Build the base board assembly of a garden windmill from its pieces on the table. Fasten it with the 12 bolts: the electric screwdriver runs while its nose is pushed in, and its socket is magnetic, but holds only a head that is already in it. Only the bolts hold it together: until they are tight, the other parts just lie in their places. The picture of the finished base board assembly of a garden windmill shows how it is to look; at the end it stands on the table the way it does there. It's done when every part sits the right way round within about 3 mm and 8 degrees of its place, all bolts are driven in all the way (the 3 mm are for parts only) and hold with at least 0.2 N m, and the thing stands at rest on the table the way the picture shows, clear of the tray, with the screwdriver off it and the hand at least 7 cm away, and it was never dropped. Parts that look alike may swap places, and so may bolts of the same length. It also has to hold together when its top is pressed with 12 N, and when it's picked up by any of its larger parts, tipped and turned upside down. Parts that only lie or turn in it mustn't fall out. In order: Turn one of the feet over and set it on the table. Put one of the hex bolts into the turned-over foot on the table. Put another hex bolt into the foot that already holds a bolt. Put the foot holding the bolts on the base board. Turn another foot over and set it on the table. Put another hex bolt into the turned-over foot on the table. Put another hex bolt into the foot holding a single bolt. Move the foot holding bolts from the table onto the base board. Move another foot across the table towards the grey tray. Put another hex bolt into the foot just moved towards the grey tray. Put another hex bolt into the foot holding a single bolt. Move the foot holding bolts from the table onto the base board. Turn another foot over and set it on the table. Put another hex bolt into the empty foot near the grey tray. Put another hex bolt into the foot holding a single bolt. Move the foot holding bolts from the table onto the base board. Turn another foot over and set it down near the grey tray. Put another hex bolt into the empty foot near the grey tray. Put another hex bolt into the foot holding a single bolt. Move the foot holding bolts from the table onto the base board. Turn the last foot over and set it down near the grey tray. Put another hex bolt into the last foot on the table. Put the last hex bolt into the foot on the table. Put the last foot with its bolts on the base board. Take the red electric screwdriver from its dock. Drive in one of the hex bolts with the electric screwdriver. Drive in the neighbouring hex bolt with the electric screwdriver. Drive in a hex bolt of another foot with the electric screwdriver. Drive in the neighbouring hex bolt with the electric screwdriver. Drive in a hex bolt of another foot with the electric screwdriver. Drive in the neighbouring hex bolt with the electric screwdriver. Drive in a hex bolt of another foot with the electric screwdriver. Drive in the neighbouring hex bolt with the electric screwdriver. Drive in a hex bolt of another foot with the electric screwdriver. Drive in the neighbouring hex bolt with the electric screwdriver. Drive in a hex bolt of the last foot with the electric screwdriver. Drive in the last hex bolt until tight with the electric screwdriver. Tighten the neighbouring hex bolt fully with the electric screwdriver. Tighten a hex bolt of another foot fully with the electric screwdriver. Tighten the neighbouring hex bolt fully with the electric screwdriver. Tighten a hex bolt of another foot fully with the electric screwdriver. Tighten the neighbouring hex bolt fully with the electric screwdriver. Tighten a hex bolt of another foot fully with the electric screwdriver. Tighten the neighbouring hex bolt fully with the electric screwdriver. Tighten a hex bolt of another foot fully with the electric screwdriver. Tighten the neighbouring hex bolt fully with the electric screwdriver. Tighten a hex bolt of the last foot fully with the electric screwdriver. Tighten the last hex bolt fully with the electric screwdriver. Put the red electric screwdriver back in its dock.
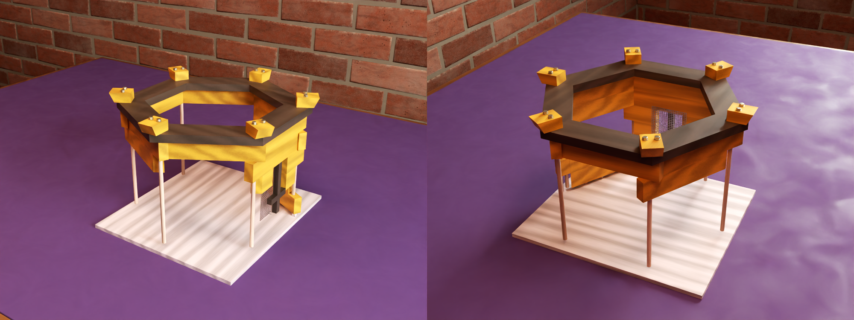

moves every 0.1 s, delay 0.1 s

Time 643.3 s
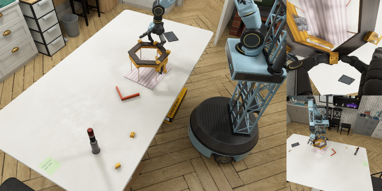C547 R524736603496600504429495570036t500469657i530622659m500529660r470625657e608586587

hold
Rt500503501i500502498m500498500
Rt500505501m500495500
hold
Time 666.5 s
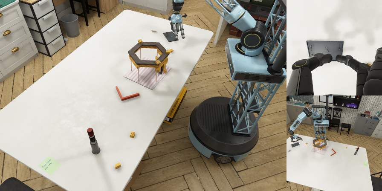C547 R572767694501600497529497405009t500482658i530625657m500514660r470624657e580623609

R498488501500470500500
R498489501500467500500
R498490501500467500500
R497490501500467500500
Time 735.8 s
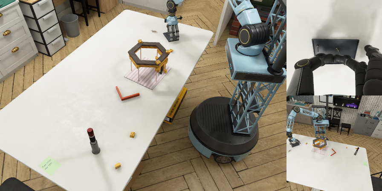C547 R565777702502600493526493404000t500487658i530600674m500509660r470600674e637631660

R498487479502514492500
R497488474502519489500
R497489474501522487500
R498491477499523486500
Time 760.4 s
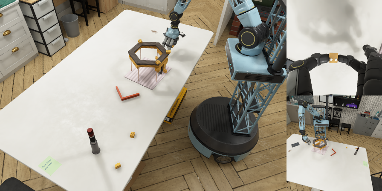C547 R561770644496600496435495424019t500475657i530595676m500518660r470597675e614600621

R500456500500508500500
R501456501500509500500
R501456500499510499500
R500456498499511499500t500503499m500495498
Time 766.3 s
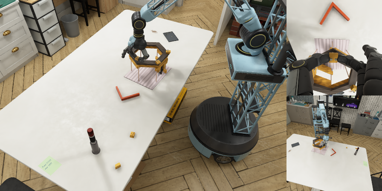C547 R491729550496600503417495556016t500477658i530595676m500516660r470594676e589594552

R499509500501500498500
R499512499
R500510499
R501507500
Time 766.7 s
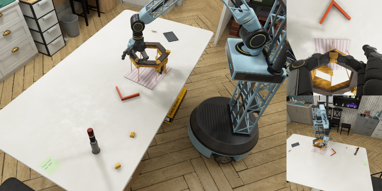C547 R491733550498600504417496556016t500477658i530595676m500516660r470594676e586597551

R501505500
R500504499m500493497
R500503500t500504499
hold
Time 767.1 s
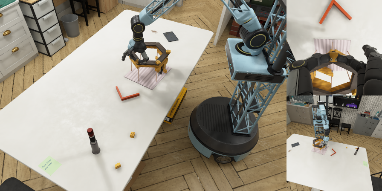C547 R491735550497600504417496556017t500477657i530595676m500517660r470594676e586597551

hold
hold
hold
hold
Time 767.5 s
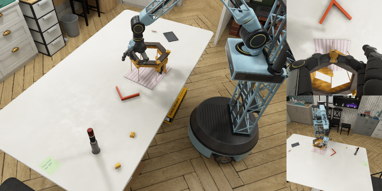C547 R491735550497600504417496556017t500477658i530595676m500517660r470594676e586597551

hold
R500501500
hold
hold
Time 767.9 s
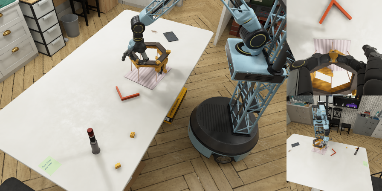C547 R491735550497600504417496556016t500477658i530595676m500516660r470594676e586597551

Rt500503499i500504498m500496498r500505498
Rt500498499i500516491m500503499r500516491
Rt500494501i500517491m500510500r500527483
Rt500494500i500521487m500510500
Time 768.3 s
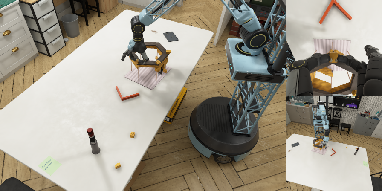C547 R491735550497600504417496556019t500476658i530604672m500518660r470604672e586598551

Ri500517488r500516488
hold
Ri500506495
Rt500499500
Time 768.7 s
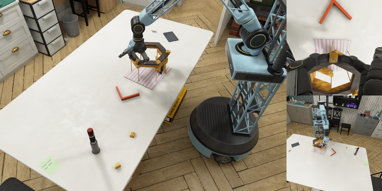C547 R491735550497600504417496556032t500471658i530623659m500527660r470624658e586598551

hold
hold
hold
hold
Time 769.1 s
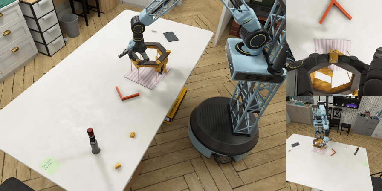C547 R491735550497600504417496556033t500470658i530624658m500527660r470625657e586598551

hold
hold
hold
hold
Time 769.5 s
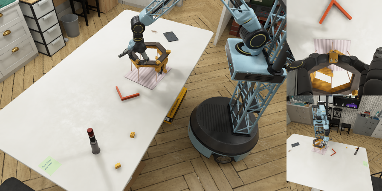C547 R491735550497600504417496556033t500470658i530624658m500527660r470625657e586598551

hold
hold
hold
hold
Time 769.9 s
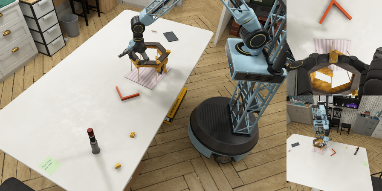C547 R491735550497600504417496556033t500470658i530624658m500527660r470625657e586598551

hold
hold
hold
hold
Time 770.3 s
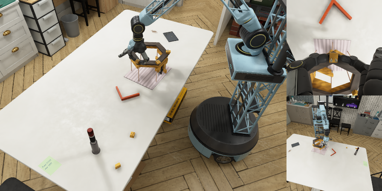C547 R491735550497600504417496556033t500470658i530624658m500527660r470625657e586598551

hold
hold
hold
hold
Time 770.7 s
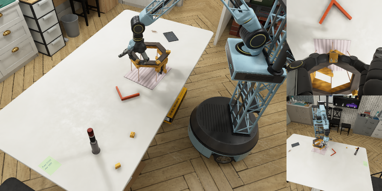C547 R491735550497600504417496556033t500470658i530624658m500527660r470625657e586598551

hold
hold
hold
hold
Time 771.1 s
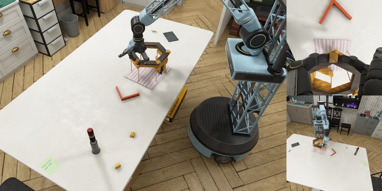C547 R491735550497600504417496556033t500470658i530624658m500527660r470625657e586598551

hold
hold
hold
hold
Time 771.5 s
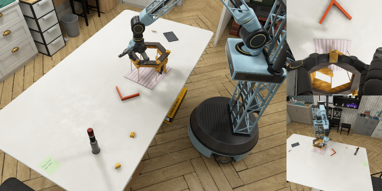C547 R491735550497600504417496556033t500470658i530624658m500527660r470625657e586598551

hold
hold
hold
hold
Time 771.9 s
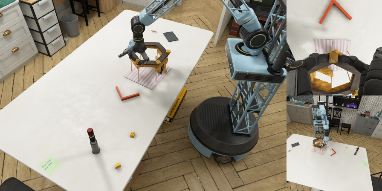C547 R491735550497600504417496556033t500470658i530624658m500527660r470625657e586598551

hold
hold
hold
hold
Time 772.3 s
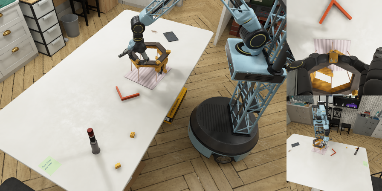C547 R491735550497600504417496556033t500470658i530624658m500527660r470625657e586598551

hold
hold
hold
hold
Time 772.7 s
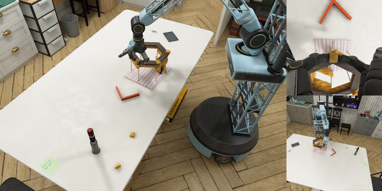C547 R491735550497600504417496556033t500470658i530624658m500527660r470625657e586598551

hold
hold
hold
hold
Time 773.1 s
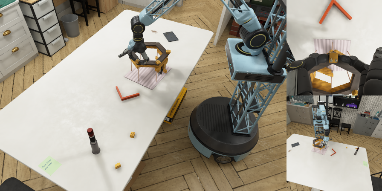C547 R491735550497600504417496556033t500470658i530624658m500527660r470625657e586598551

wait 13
Rt500499500m500501500
R500495499
R499490496m500501500
R497488486500498500500m500501500
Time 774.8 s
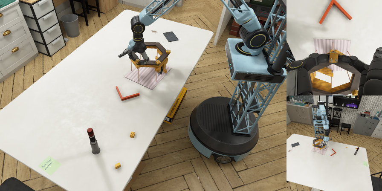C547 R491735550497600504417496556034t500470658i530624658m500528660r470625657e586597551

R494490474500496500500
R491496462500493500500
R489501456500490500500
R489506452500488500500
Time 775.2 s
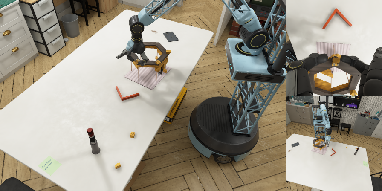C547 R488731540497600503414496551036t500470658i530624658m500528660r470625657e586597547

R489508450500486500500
R490509448500484500500
R489509449500484501500
R492509449499483501500
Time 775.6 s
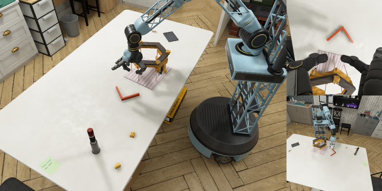C547 R483734519497600503406496533036t500470658i530624658m500529660r470625657e581603540

R495508449499482501500
R500508450499482501500e493513486
R504508449500481501500
R509509450499481500500
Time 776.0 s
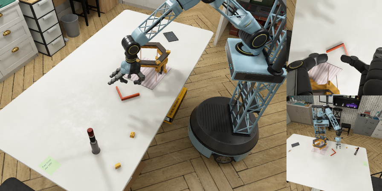C547 R481738497496600501400496508036t500470658i530624658m500529660r470625657e577610532

R513510451499482500500
R517512454499482501500
R520512455499482501500
R523511455499483500500
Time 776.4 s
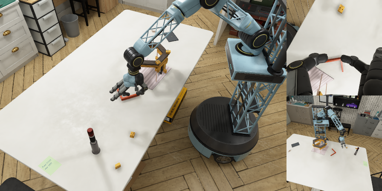C547 R485742477495600500402495481036t500470658i530624658m500529660r470625657e576614525

R524511456500485500500
R527511457500486500500
R527511458499487500500
R524510463499489500500
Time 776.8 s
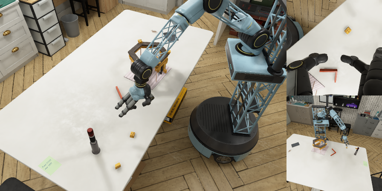C547 R495747458495600499409495459036t500470658i530624658m500529660r470625657e577616517

R520509468499492500500
R514508478500495500500
R509507487
R504505495
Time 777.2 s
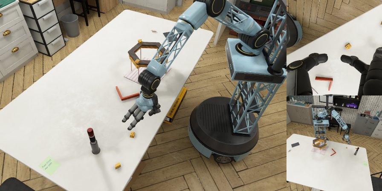C547 R504751444496600497415495447036t500470658i530624658m500529660r470625657e578618511

hold
hold
R500499500
hold
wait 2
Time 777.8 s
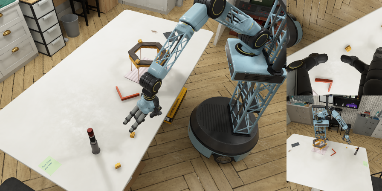C547 R505752443496600497415495447036t500470658i530624658m500529660r470625657e578618510

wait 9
R500498500
R499492500
R496491499500501500500
R488499496500505500500
R480511493500511500500
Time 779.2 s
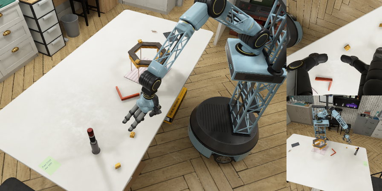C547 R503750442496600497415495448036t500470658i530624658m500529660r470625657e579618510

R476521492500519500500
R477524492499525500500
R478525492500528501500
R479526492500530501500
